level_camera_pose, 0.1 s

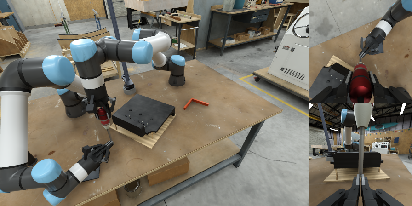R -260 631 465, 59 0 81, 81 0 -59, 2. L -240 433 479, -3 100 -1, -100 -3 -3, 37. Camera 724, -3 63 78, 100 5 0
R435658366559500581581500441002 L440608370497600499400497497037

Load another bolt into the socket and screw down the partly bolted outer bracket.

R435657366559499581581500441000 L440608370496600500400496502027
